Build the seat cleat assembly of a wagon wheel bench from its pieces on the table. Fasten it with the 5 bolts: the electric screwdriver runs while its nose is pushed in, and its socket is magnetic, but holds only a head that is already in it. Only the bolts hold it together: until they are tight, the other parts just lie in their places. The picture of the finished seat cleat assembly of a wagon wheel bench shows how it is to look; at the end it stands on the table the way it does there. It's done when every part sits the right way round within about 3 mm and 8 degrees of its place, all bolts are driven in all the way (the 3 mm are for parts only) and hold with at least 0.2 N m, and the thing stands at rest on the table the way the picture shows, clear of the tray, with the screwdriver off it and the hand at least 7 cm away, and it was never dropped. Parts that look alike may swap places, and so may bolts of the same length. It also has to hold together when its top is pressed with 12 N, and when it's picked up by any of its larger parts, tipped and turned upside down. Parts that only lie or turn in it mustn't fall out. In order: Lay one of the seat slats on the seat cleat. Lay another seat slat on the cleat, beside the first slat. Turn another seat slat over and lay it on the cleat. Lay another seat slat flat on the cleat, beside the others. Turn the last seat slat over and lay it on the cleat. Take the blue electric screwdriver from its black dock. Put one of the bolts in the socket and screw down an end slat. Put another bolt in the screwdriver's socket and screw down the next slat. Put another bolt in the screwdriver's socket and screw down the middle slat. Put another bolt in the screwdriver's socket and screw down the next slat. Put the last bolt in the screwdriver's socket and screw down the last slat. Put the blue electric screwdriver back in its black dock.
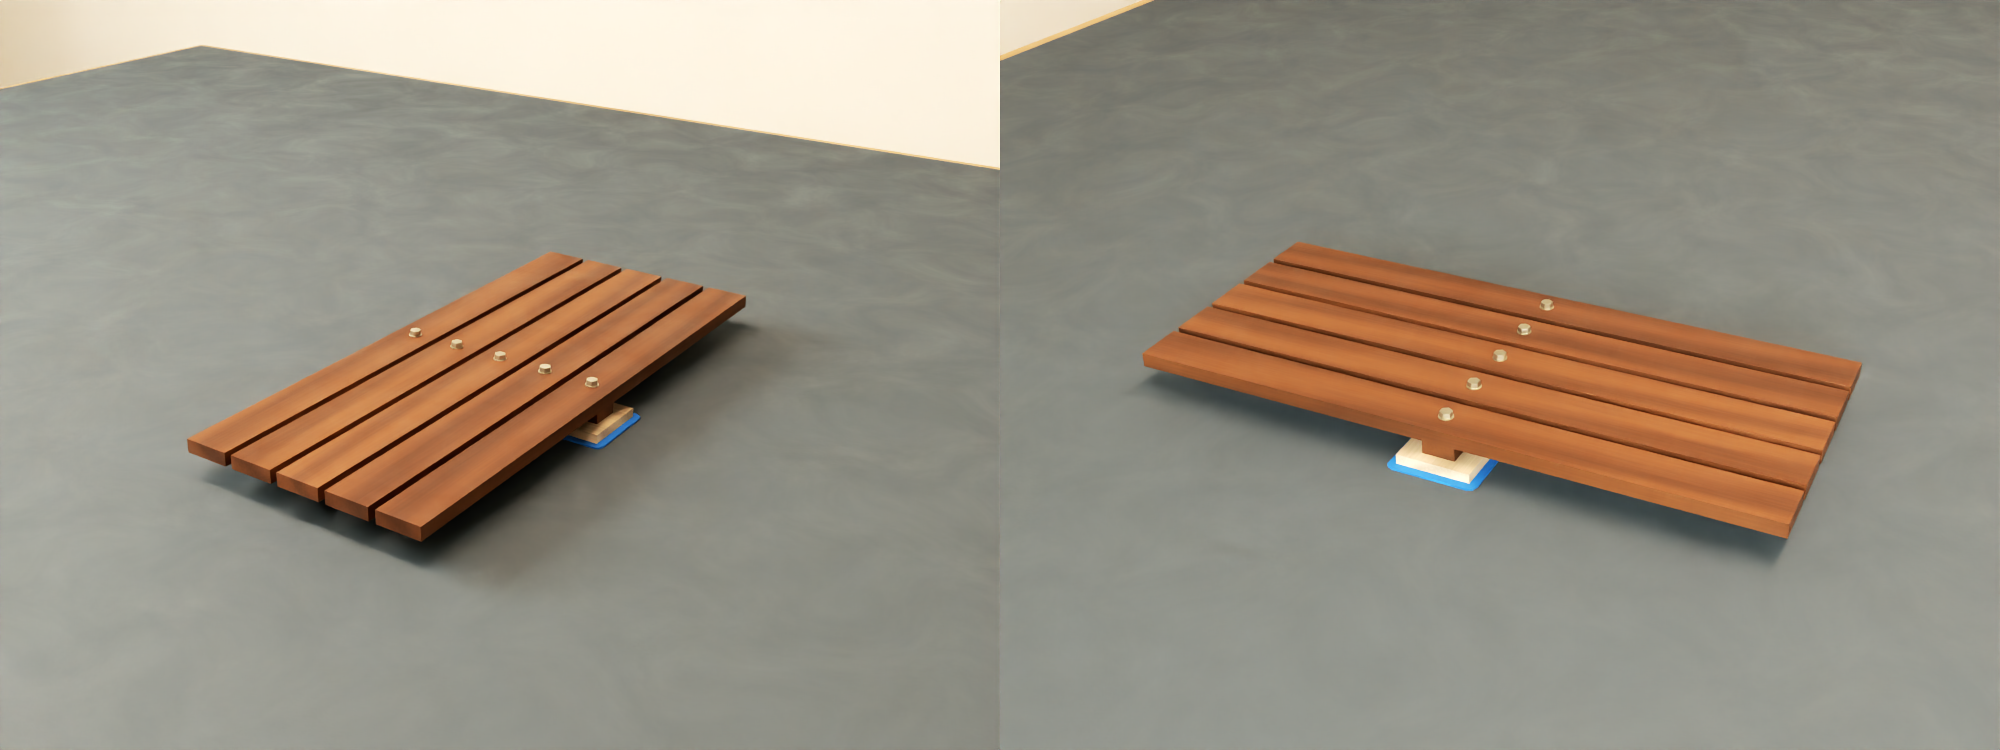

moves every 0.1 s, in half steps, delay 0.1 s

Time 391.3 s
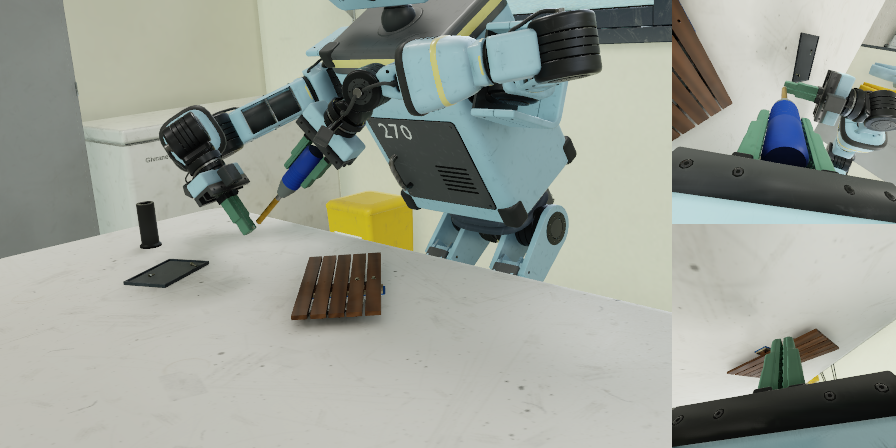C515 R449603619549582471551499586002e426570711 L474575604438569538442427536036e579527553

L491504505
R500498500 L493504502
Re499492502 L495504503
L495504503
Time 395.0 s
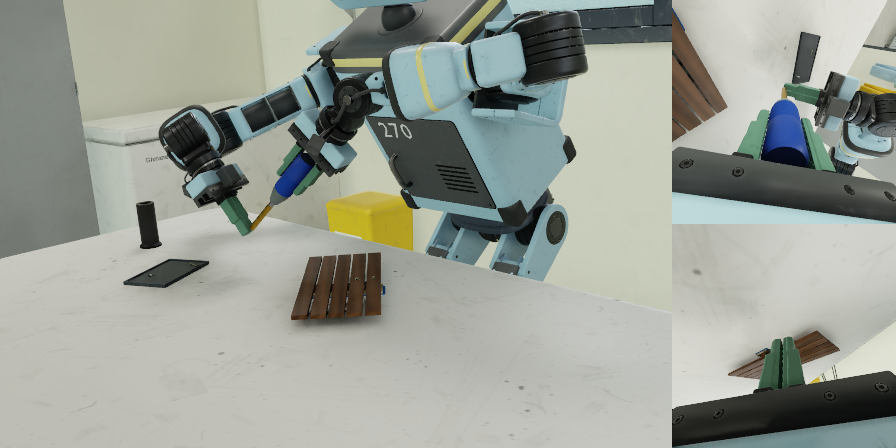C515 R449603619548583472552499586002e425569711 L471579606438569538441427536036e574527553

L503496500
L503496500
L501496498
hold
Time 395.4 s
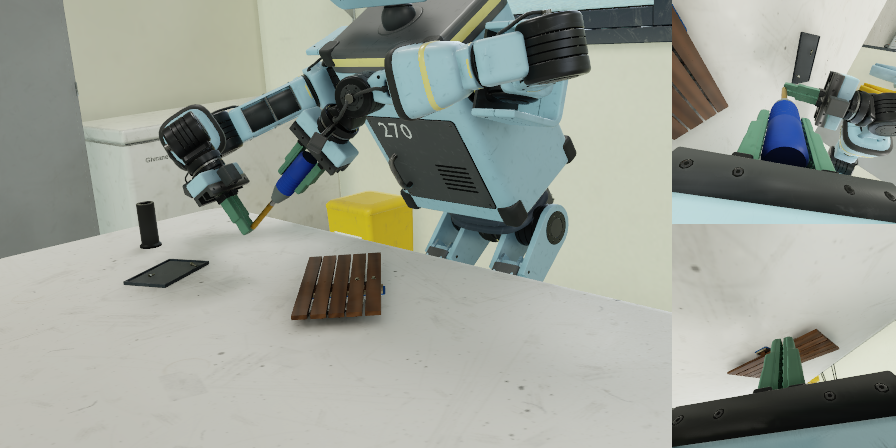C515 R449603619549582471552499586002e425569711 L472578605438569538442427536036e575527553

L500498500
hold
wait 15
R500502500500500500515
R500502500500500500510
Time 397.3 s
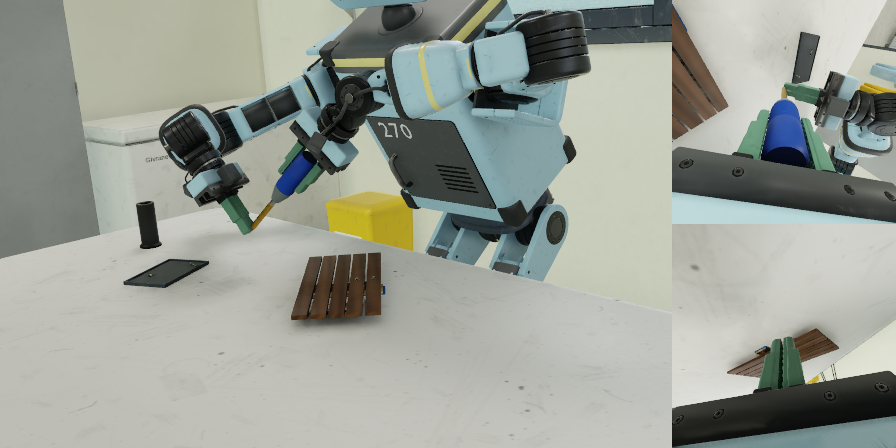C515 R449603619549582471552499586002e425569711 L472578605438569538442427536036e575527553

hold
hold
hold
hold
hold
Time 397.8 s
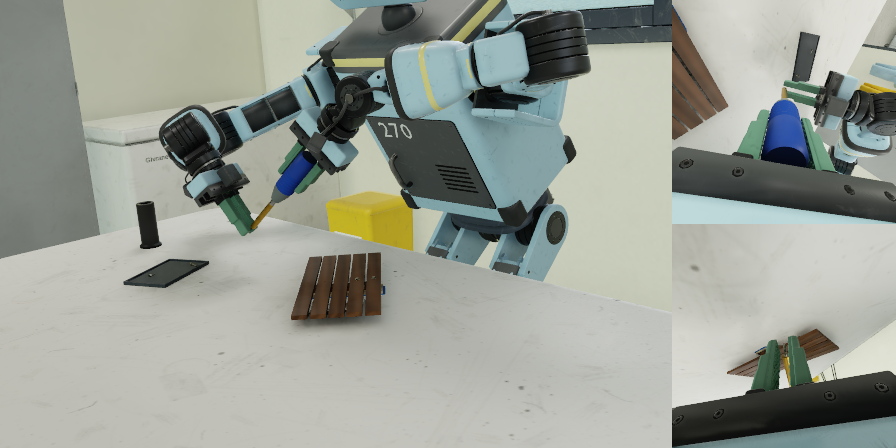C515 R449603619549582471552499586012e425569711 L472578605438569538442427536036e575527553

hold
hold
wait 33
R496498502 L504494498
R489496504502502501503 L508490496
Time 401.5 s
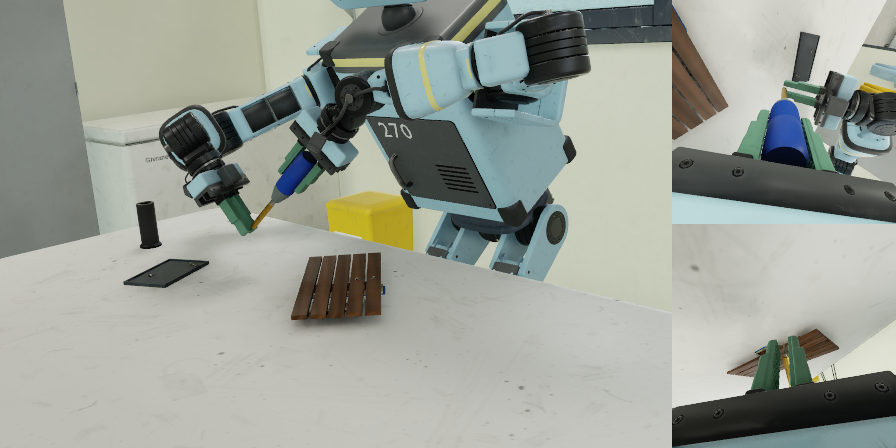C515 R449603619549582471552499586012e425569711 L472578605438569538442427536036e575527553

R474498507508510503500 L517484488497500495500
R459500511515518504495 L523482477491500488500
R434508512524530509500 L530484462485500478500e509468507
R414518511533540513500 L536488452480498467500
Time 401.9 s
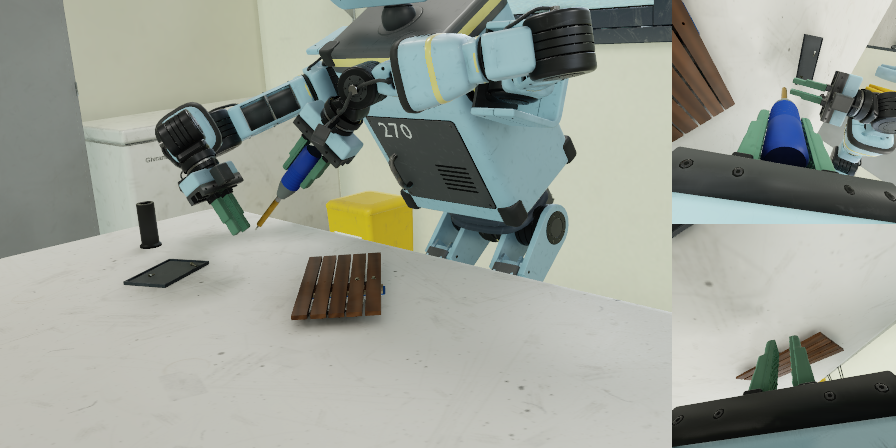C515 R445603620546584472556497583015e425567712 L474576603440571536440430538036e578526553

R402524512538550517500 L538490446474498459500
R399526512538554520500e501462473 L537492443470500454500
R395532514537560524500 L537496443468500450500
R393532512533562526500 L536496445470500451500
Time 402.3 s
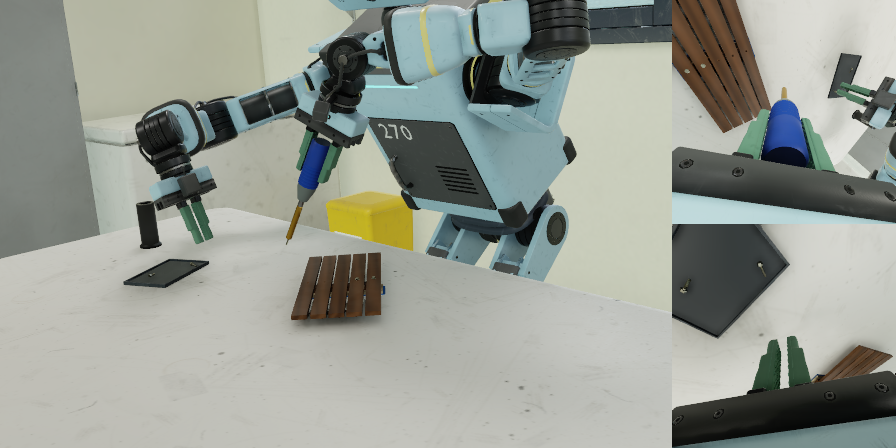C515 R425607623528595484582485555010e424561708 L483573592465591521422459548036e575517556

R403534513529556525500 L531502451474500459500
R417530511523548523500 L525504461479500468500e465496508
R443530508514534518500 L516508477486500479500
R463528504509520512500 L509508489493500489500
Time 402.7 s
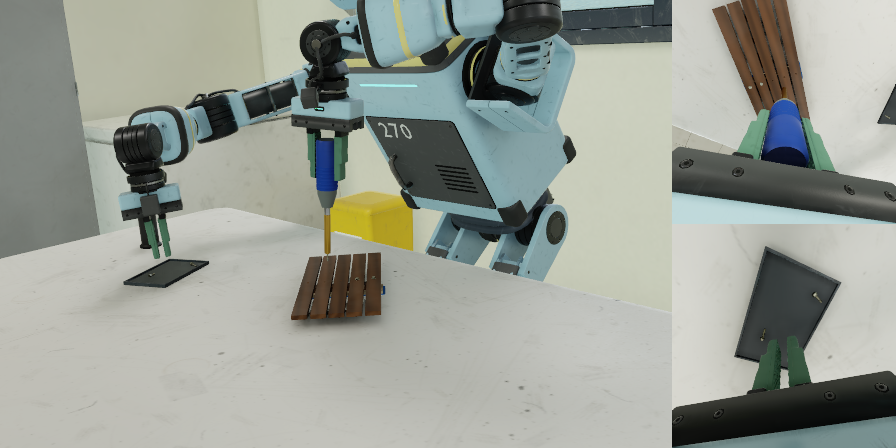C515 R404614626507600498599494514010e426557700 L489573581494600502415494553036e566511559

R483520502503508505500 L502504497
R496516499500504503500
R500508500
hold
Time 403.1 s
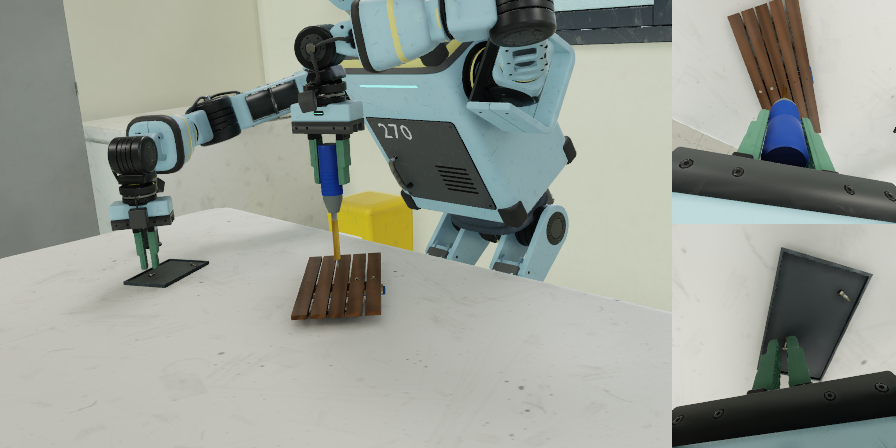C515 R399618626501600501600499504010e428559697 L491575580499600499415500553036e565512559

hold
hold
hold
hold
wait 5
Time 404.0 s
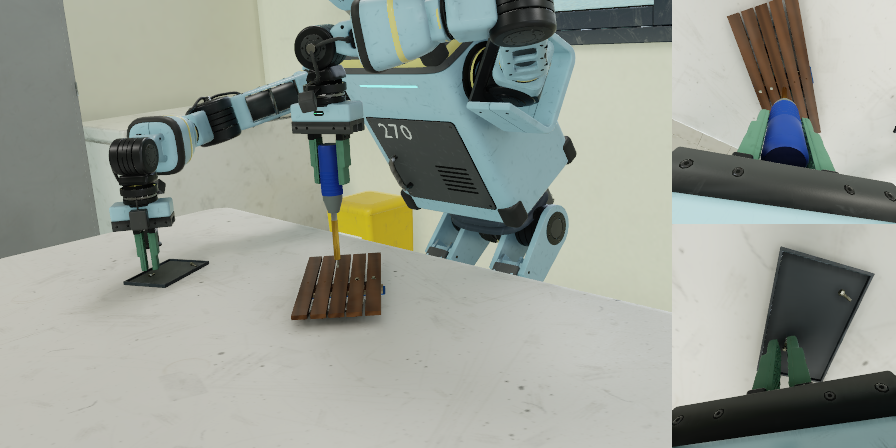C515 R399619626501600501600499504010e428559697 L490575580499600499415499553036e565512559

hold
hold
hold
hold
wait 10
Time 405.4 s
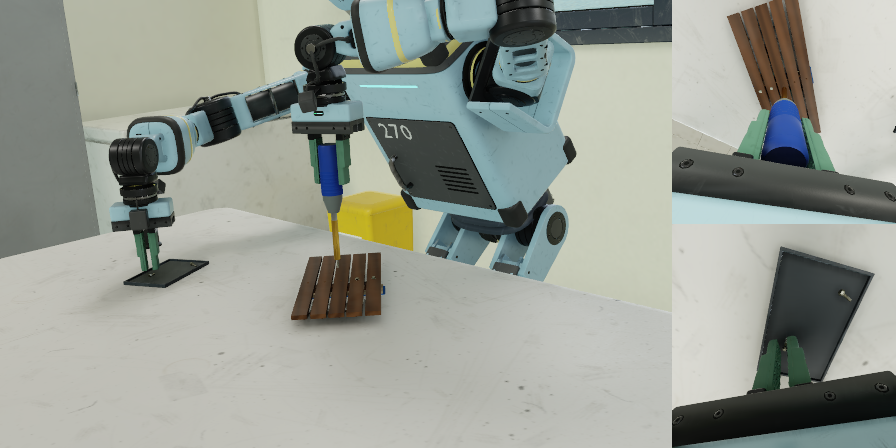C515 R399619626501600501600499504010e428559697 L490575580499600499415499553036e565512559

hold
hold
hold
hold
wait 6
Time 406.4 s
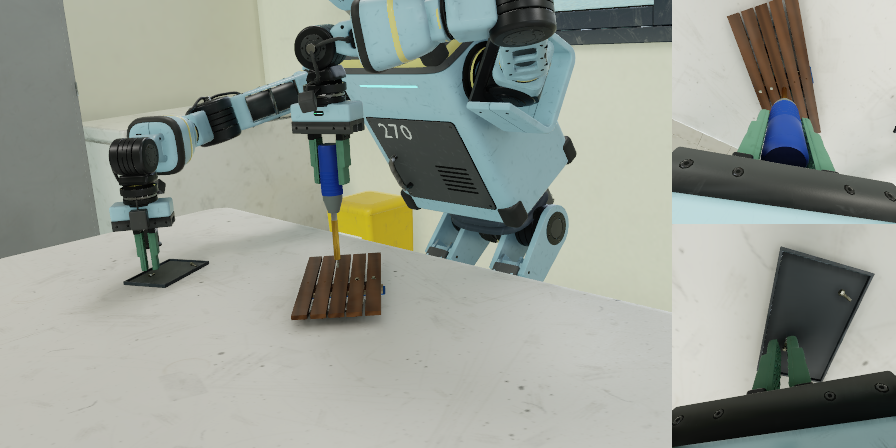C515 R399619626501600501600499504010e428559697 L490575580499600499415499553036e565512559

hold
hold
hold
hold
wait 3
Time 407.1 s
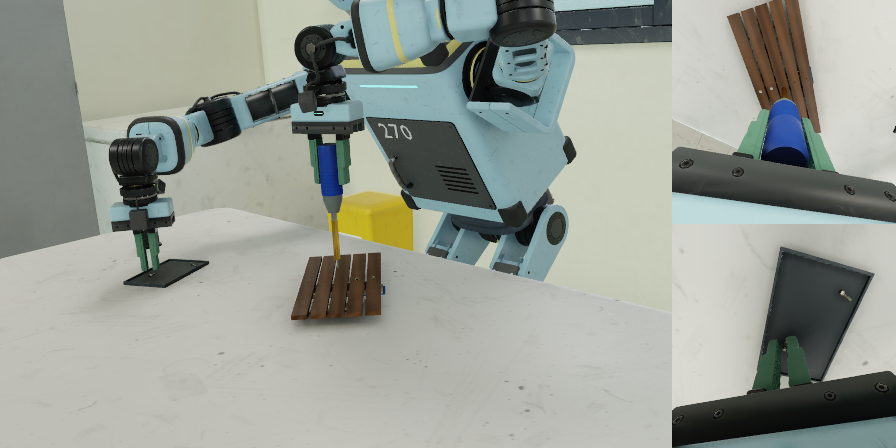C515 R399619626501600501600499504010e428559697 L490575580499600499415499553036e565512559

hold
hold
hold
hold
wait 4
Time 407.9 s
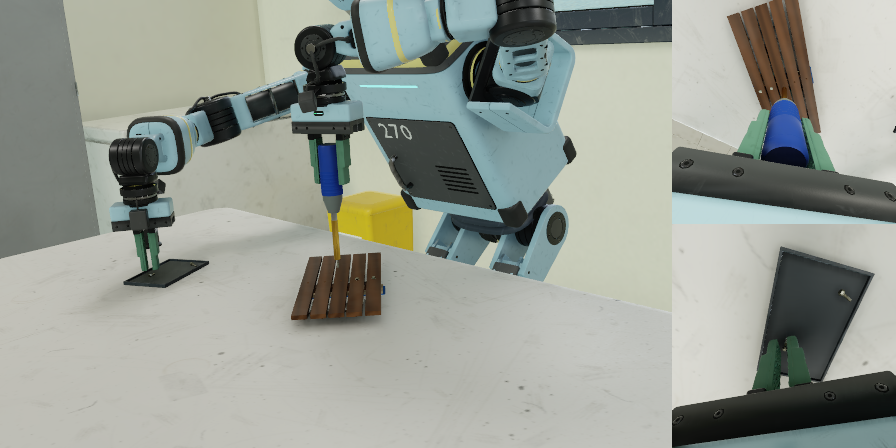C515 R399619626501600501600499504010e428559697 L490575580499600499415499553036e565512559

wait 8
L500500500
L503506500
L504508501
L504510501
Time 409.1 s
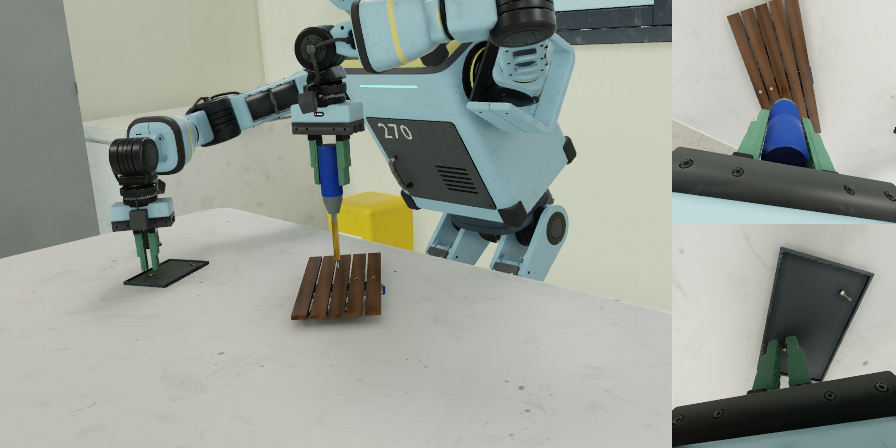C515 R399619626501600501600499504010e428559697 L491576580499600499415499553036e565512559

L502510501
L500510500
L500510500
L501510498
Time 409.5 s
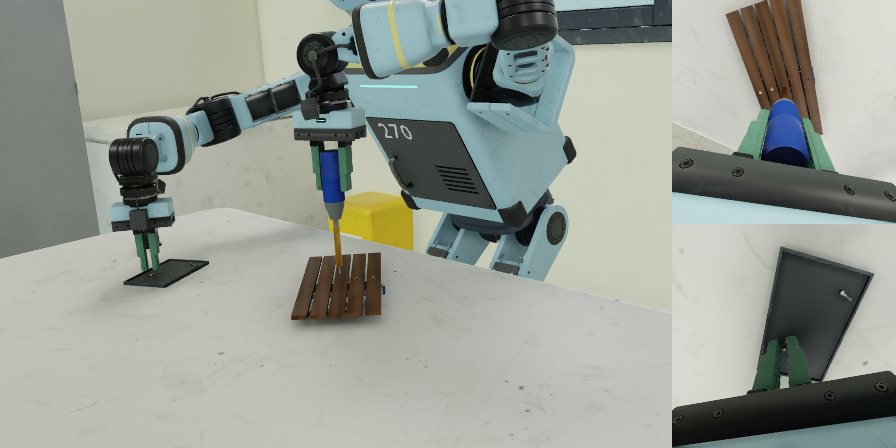C515 R399619626501600501600499504010e428559697 L491578580499600499415499553036e565513558

L501508498
L500504500
L500504500
L502504501
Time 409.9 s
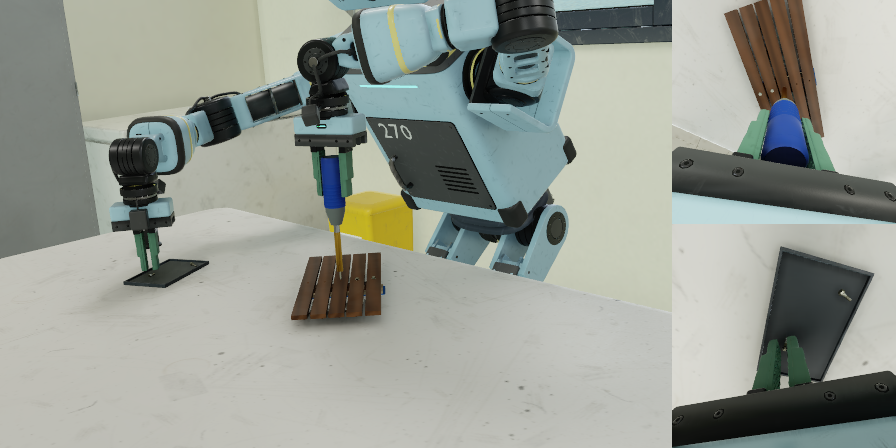C515 R399619626501600501600499504010e428559697 L491580580499600499415499553036e565514558

L502504501
L499502502
L500498500
hold
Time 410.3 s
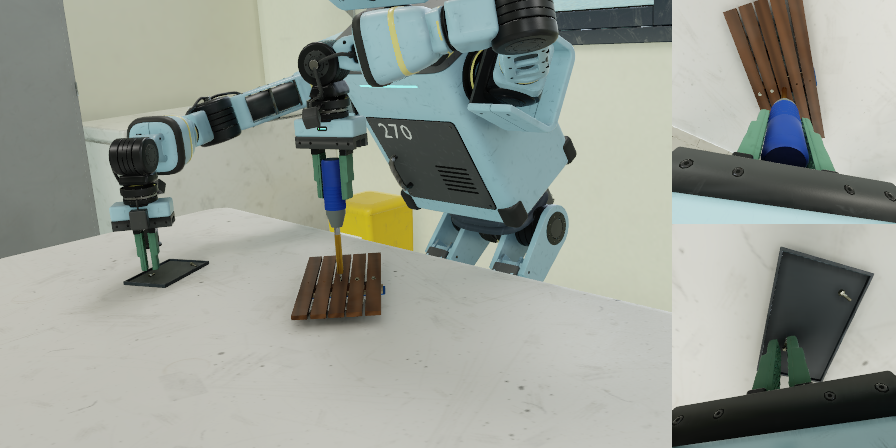C515 R399619626501600501600499504010e428559697 L491581580499600499415499553036e565515558

hold
hold
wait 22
L500500500
L499502502
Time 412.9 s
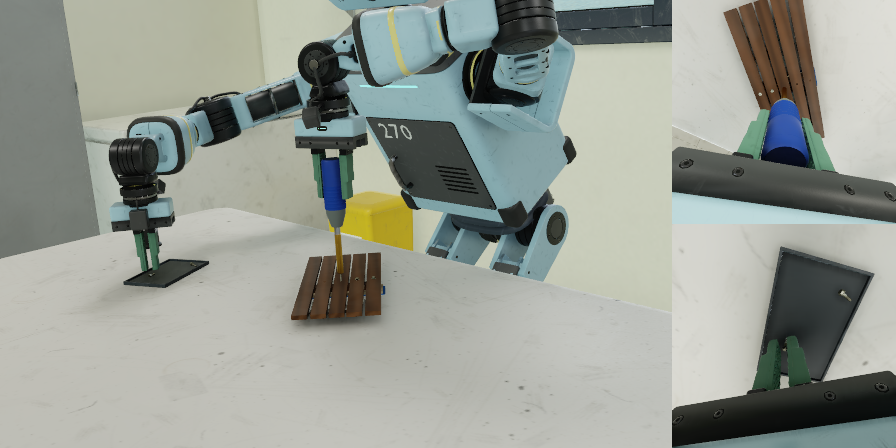C515 R399619626501600501600499504010e428559697 L491581580499600499415499553036e565515558

L499504502
L500504500
L500504500
L502504501
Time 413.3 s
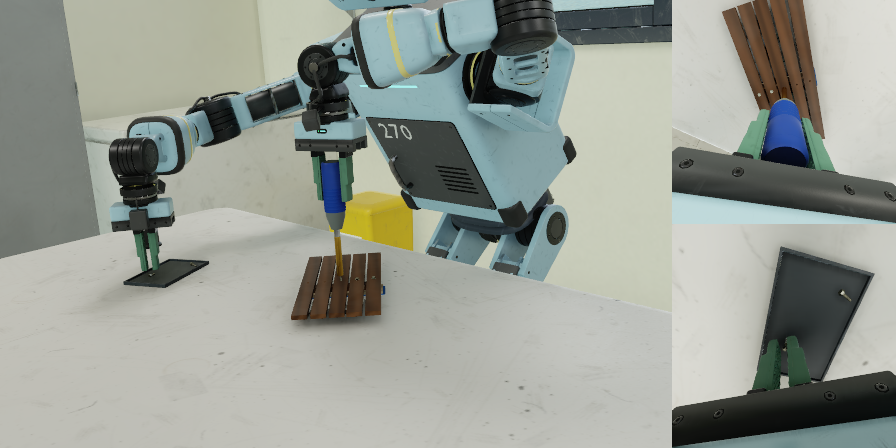C515 R399619626501600501600499504010e428559697 L491582580499600499415499553036e564515558

L502504501
L501502498
L501504498
hold
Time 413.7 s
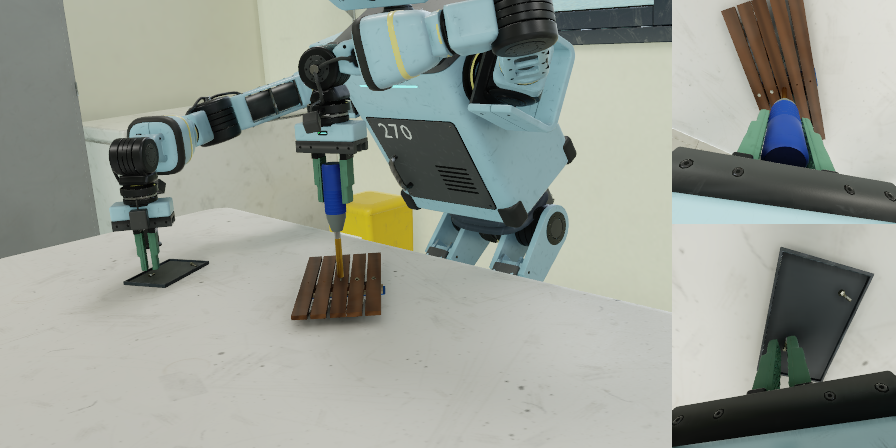C515 R399619626501600501600499504010e428559697 L491583580499600499415499553036e565515558

L500498500
hold
hold
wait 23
L500502500
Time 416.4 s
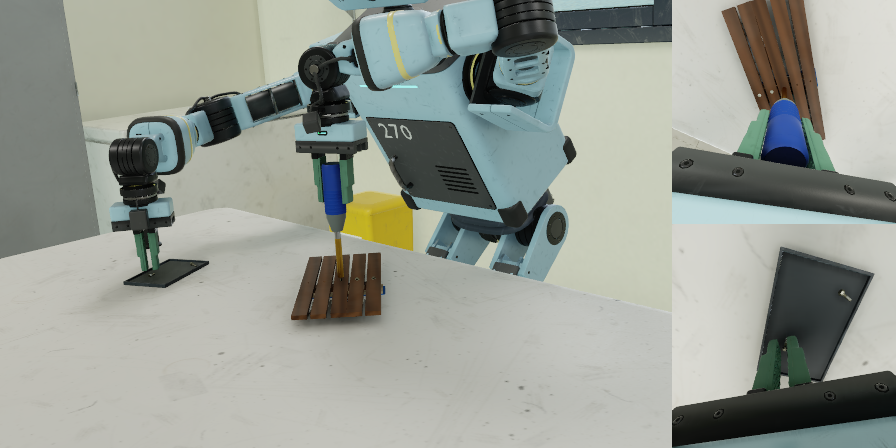C515 R399619626501600501600499504010e428559697 L491583580499600499415499553036e565515558

L500506500
L502508501
L502512501
L500510500
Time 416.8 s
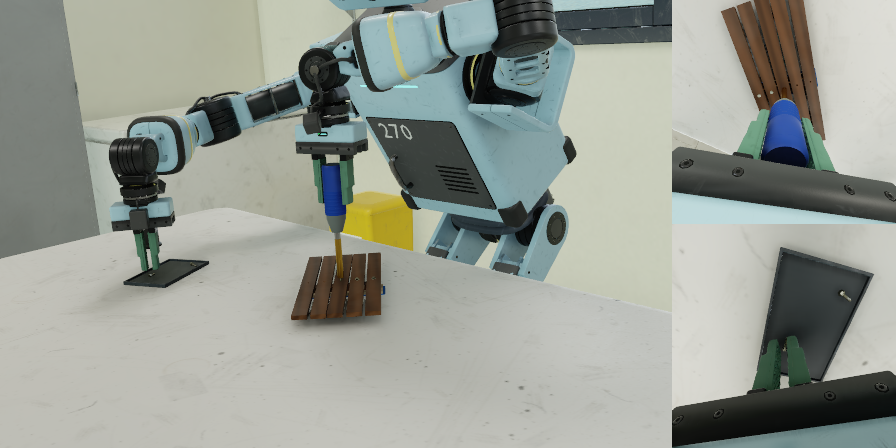C515 R399619626501600501600499504010e428559697 L491584580499600499415499553036e565516558

hold
L500508500
hold
hold
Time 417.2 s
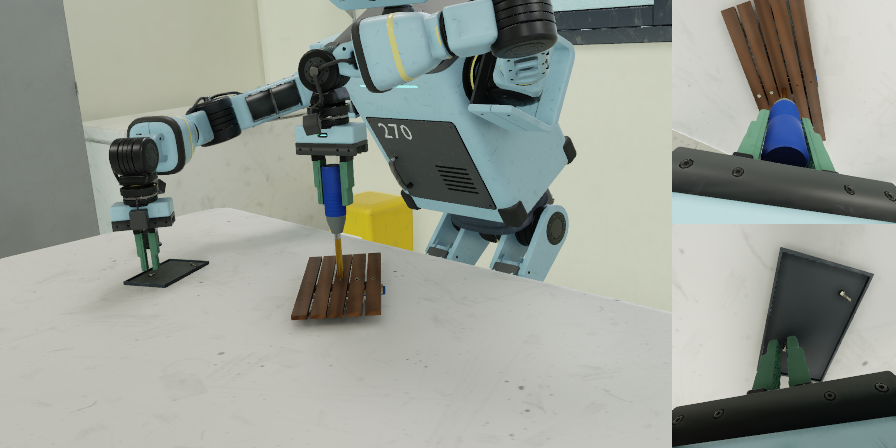C515 R399619626501600501600499504010e428559697 L491584580499600499415500553036e564516558

hold
L501508498
hold
L500510500
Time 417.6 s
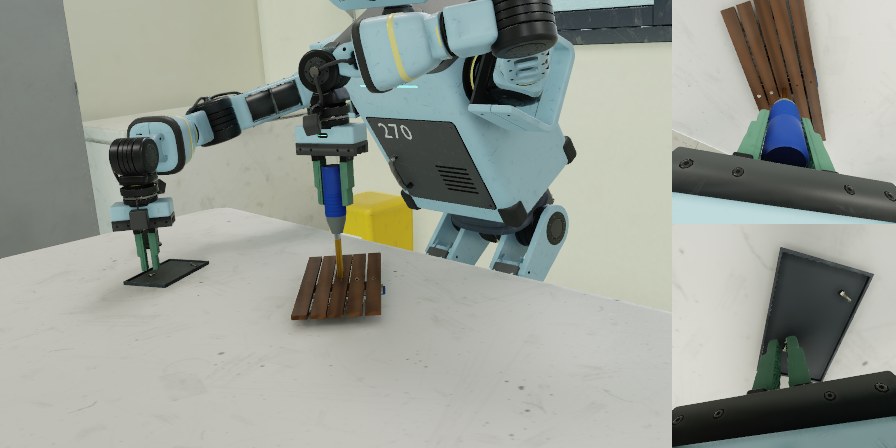C515 R399619626501600501600499504010e428559697 L491584580499600499415499553036e564516557

hold
hold
hold
hold
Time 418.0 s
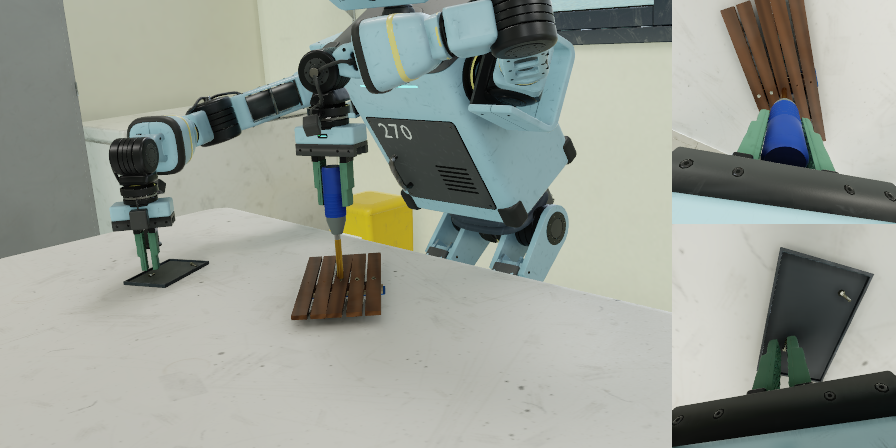C515 R399619626501600501600499504010e428559697 L491584580499600499415500553036e564516557

hold
hold
hold
hold
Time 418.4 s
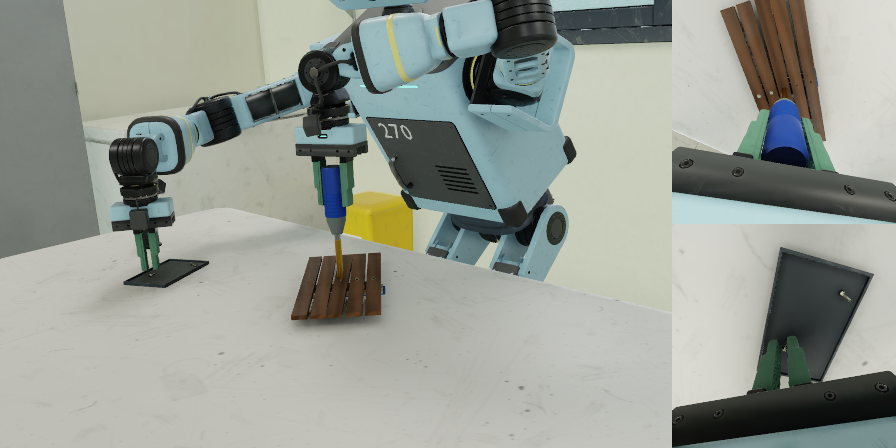C515 R399619626501600501600499504010e428559697 L491584580499600499415500553036e564516557

L503510500
hold
L501508498
hold
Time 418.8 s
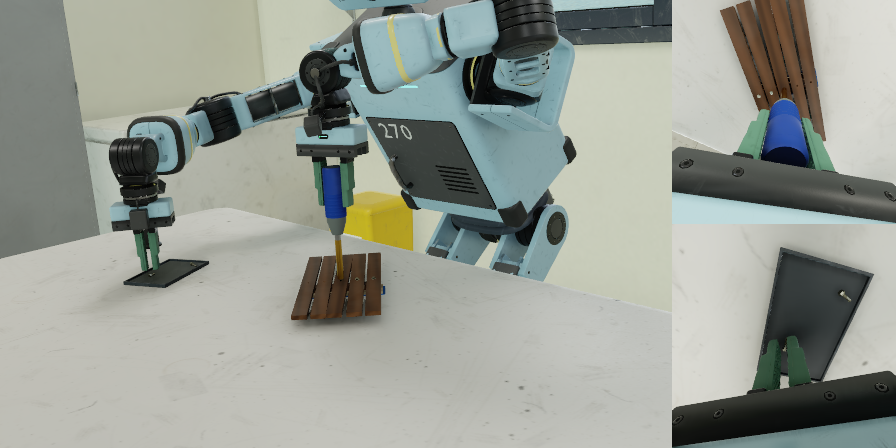C515 R399619626501600501600499504010e428559697 L491584580498600499415499553036e565516557

L500508500
hold
hold
hold
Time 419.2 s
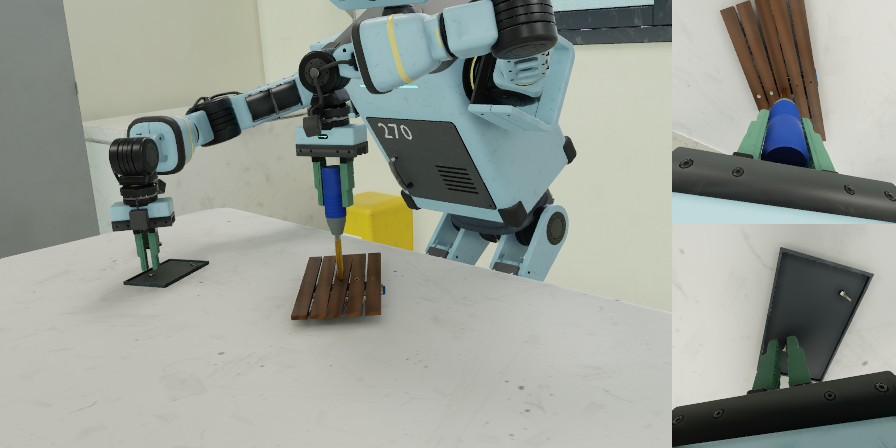C515 R399619626501600501600499504010e428559697 L491584580499600499415499553036e564516557

L500510500
hold
hold
hold
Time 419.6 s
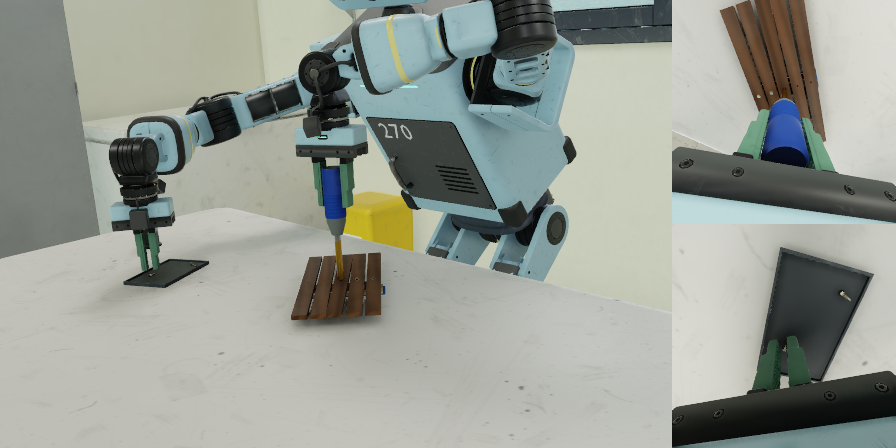C515 R399619626501600501600499504010e428559697 L491585580499600499415499553036e564516557

hold
hold
hold
hold
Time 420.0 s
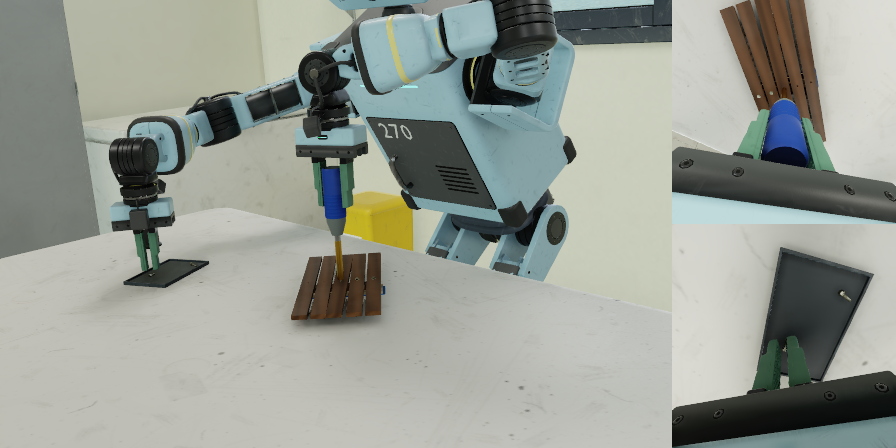C515 R399619626501600501600499504010e428559697 L491585580499600499415499553036e564516557

L500510500
hold
L501510498
hold
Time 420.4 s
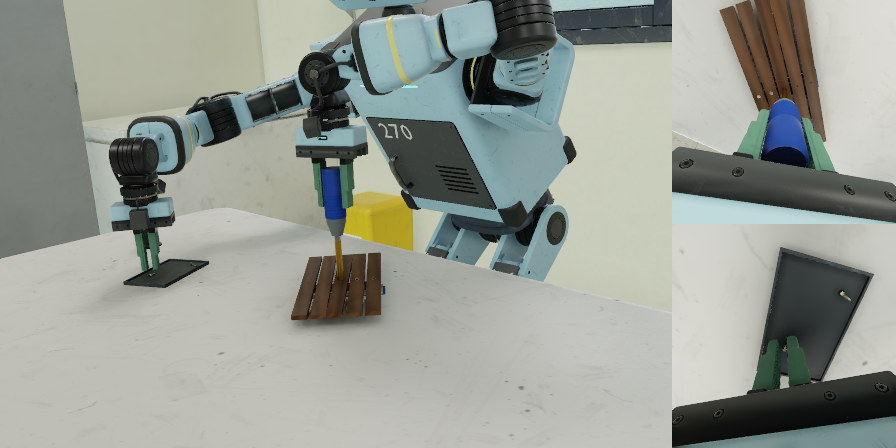C515 R399619626501600501600499504010e428559697 L491585580499600499415500553036e564516557

hold
L500508500
hold
hold
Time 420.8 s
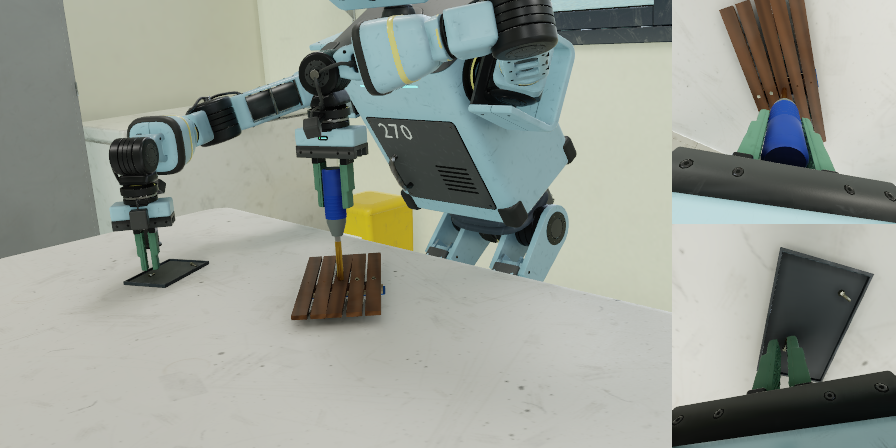C515 R399619626501600501600499504010e428559697 L491585580499600499415499553036e564517557

hold
hold
hold
hold
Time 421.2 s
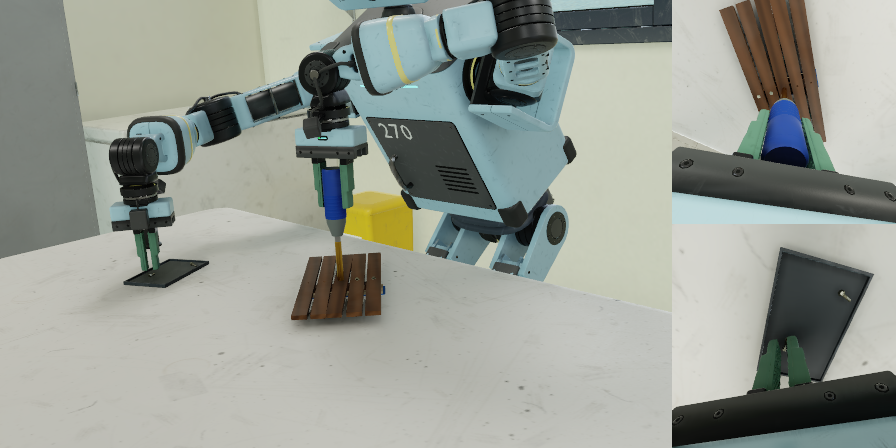C515 R399619626501600501600499504010e428559697 L491585580499600499415499553036e564517557

hold
hold
hold
hold
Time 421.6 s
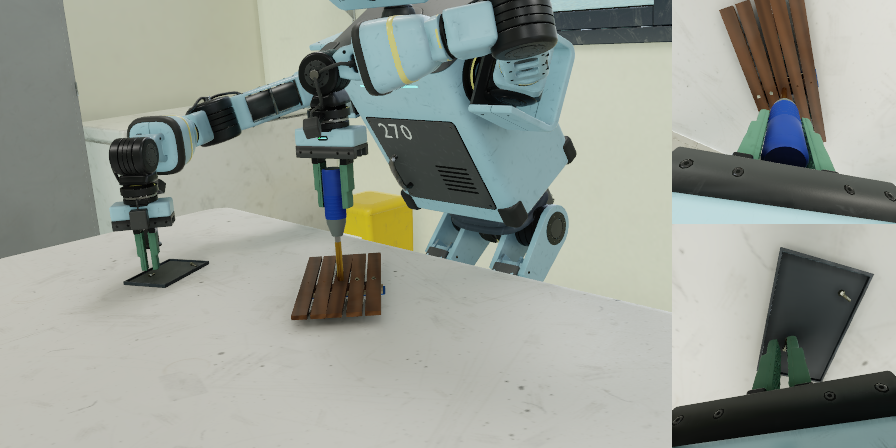C515 R399619626501600501600499504010e428559697 L491585580499600499415499553036e564517557

hold
hold
hold
hold
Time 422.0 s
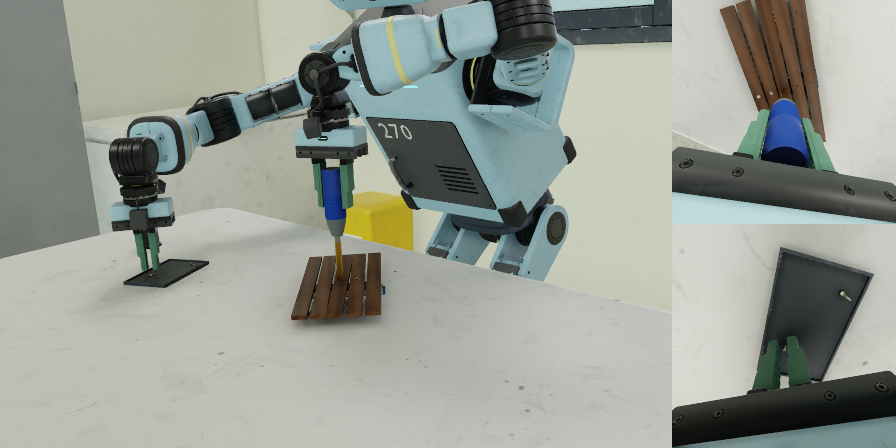C515 R399619626501600501600499504010e428559697 L491585580499600499415499552036e564517557

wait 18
L500506500
L503500500
L512500494507500508500
L524502486512500520500
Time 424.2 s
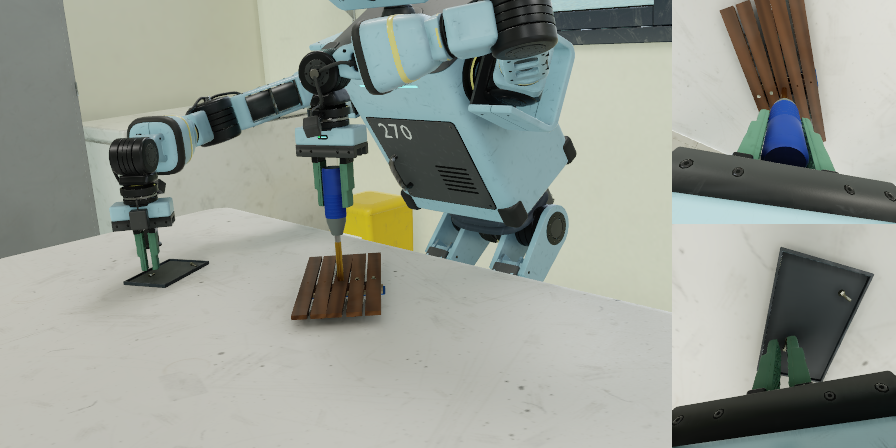C515 R399619626501600501600499504010e428559697 L491584580498600499415499553036e564516557

L535506479518500529500
L537508476521500532500
L536510477519500530500
L533512480516500528500
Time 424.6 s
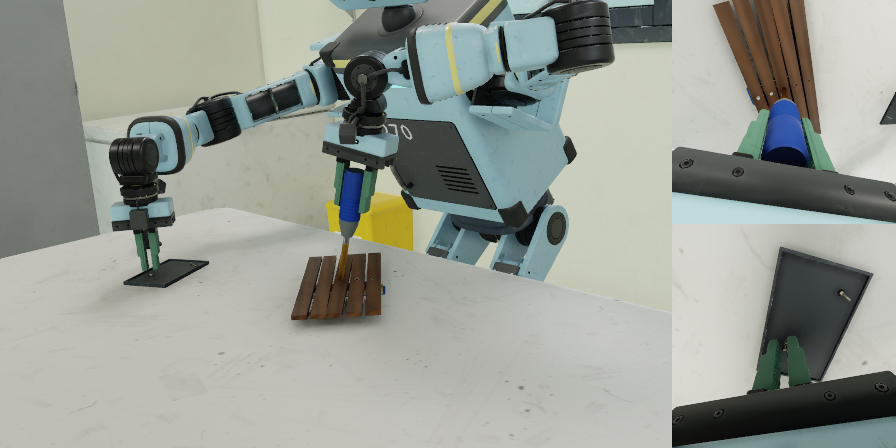C515 R400619626501600501600499504010e428559697 L497585576479597511417476551036e584524554

L527510485512500520500
L516504490509500512500
L509496495
L505492497
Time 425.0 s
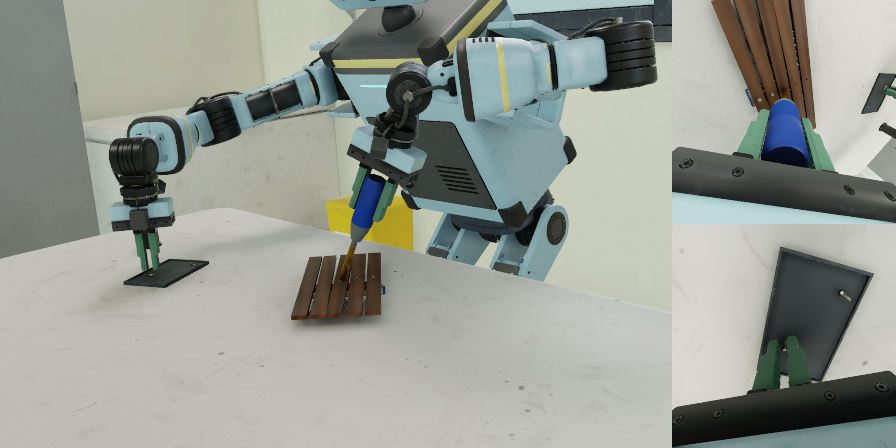C515 R400619626501600501600499504010e428559697 L503587573463591521423458548036e600532555

hold
hold
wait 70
R502502501
R502508504
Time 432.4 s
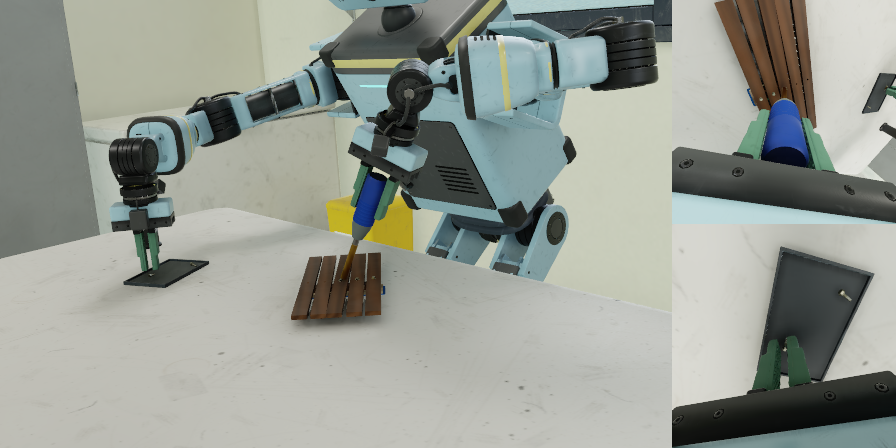C515 R399619626501600501600499504010e428559697 L504586572464591521423458548036e600532555

R502512504
R500512503500498500500
R500510500
R500508500
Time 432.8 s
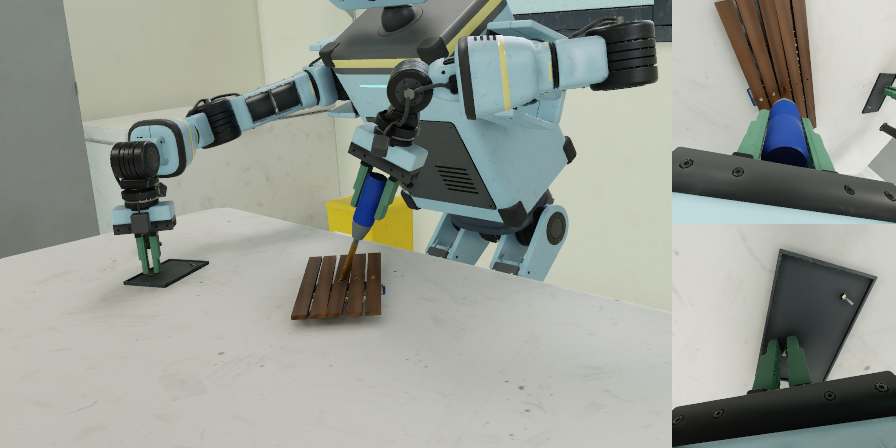C515 R400621627501600501600499504010e428560698 L504586572464591521423458548036e600532555

R500506500
hold
hold
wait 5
R500502500500500500490
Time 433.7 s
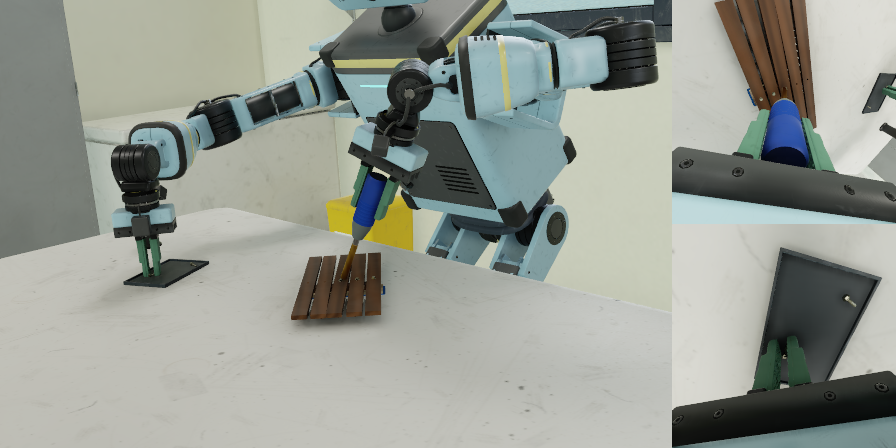C515 R400622627501600501600499505010e428561698 L504586572464591521423458548036e600532555

hold
hold
hold
hold
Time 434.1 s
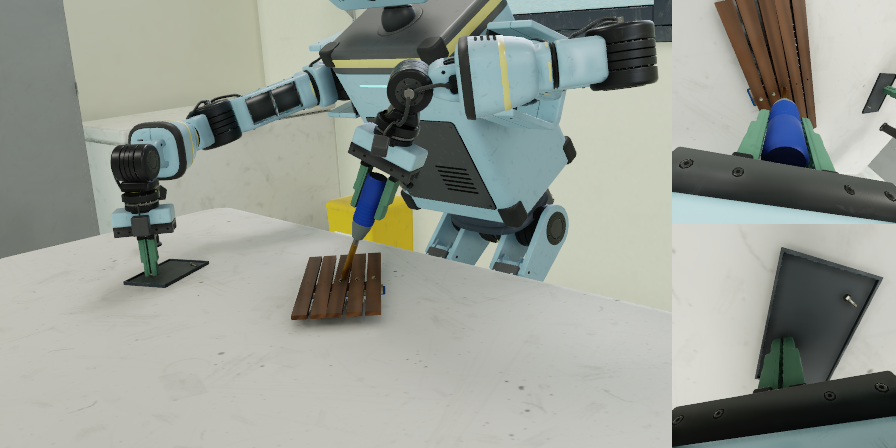C515 R400622627501600501600499505002e428561698 L504586572464591521423458548036e600532555

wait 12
L500496500502500501500
R502496501 L499490502
R506486499 L496482505500500503500
R518474496497490495500 L486472517502500507500e494486501
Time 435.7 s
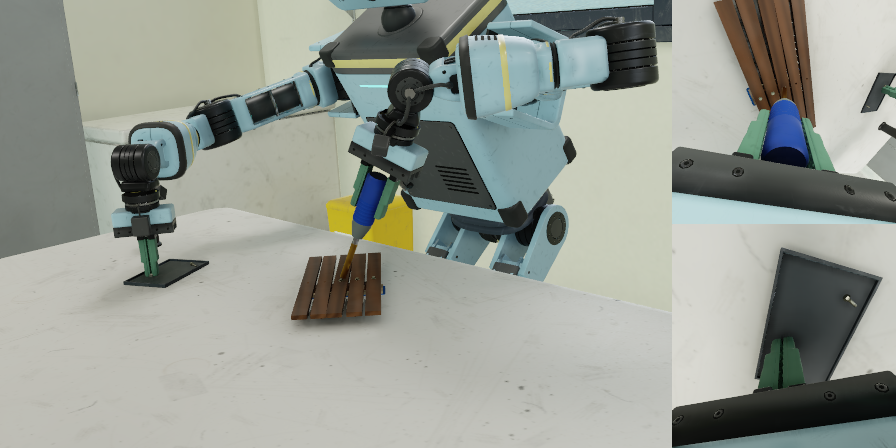C515 R400622627501600501600499505002e428561698 L504586572463591521423457547036e601532555

R538466494493478489500 L474466530507500511500
R560464492485466483500 L459464549510500516500
R583468489479456478500 L445464563512500520500
R598468486473446476500 L436464574514500524500e465490496
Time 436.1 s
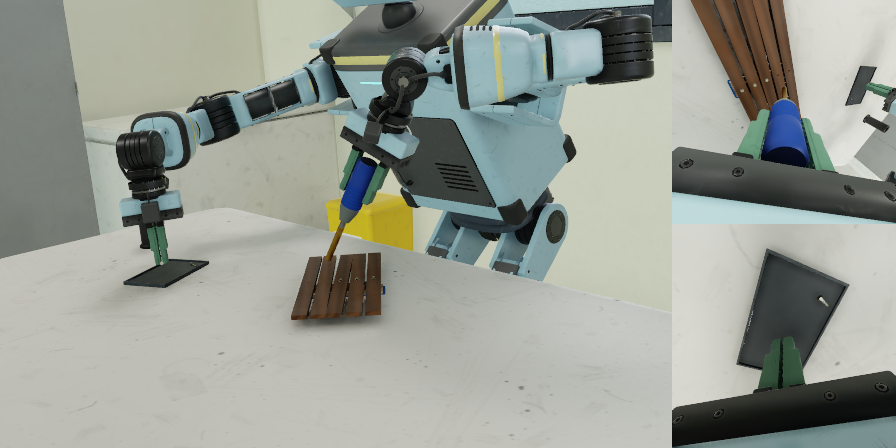C515 R407615626508600496598493520002e426559702 L498580579457587525426450545036e598530555

R608472483469442475500 L435470576516502525500
R610472483466440476500e496526525 L437478573515502522500
R610468483462442477500 L441484565514500521500
R602472484461448482500 L452498551510500516500e456494498
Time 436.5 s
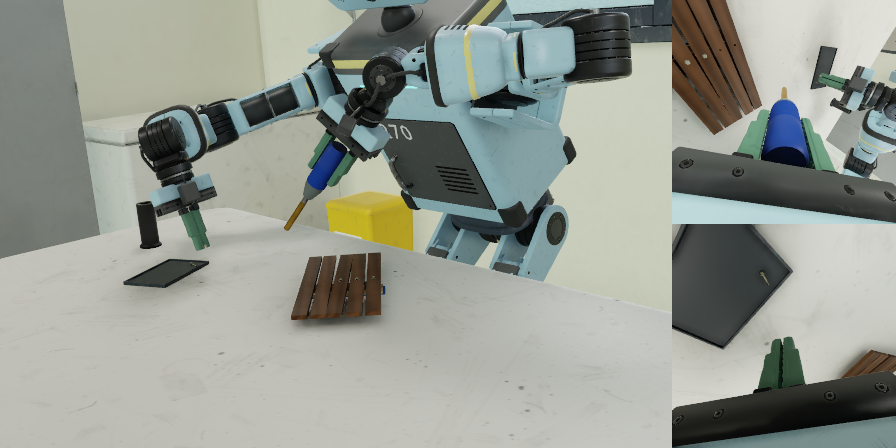C515 R429609622529594482579487559002e424564708 L484573594443575534436434540036e589528553

R587476487464456484500 L464506536505500509500
R561480490473468489500 L475510519
R538490494485482493500 L485512509
R518492496492492497500
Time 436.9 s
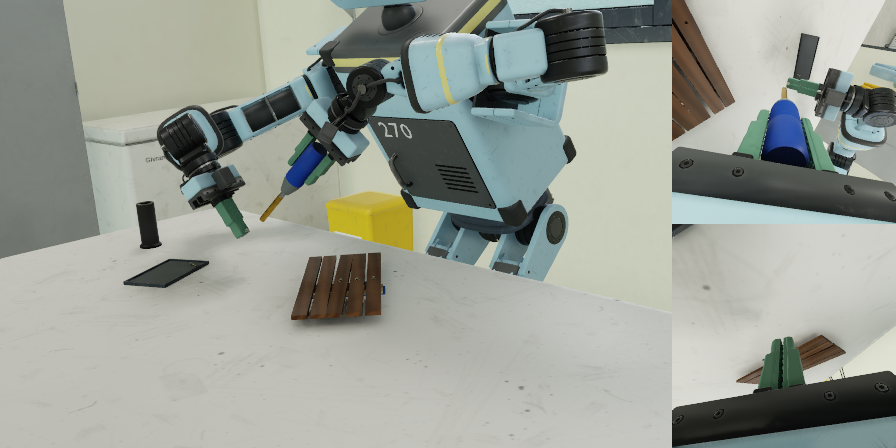C515 R447604619547584472555497584002e426569711 L476574603438569537441428536036e581527553

hold
hold
L500498500
hold
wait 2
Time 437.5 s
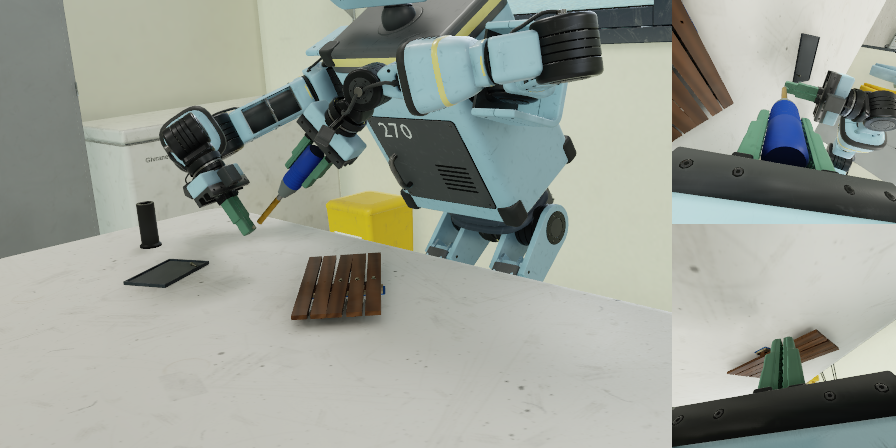C515 R449603619549582471551499586002e426570711 L475575603438569537441428536036e580527553

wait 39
L498500503
L492502507
L491506508
L492506507
L493504505
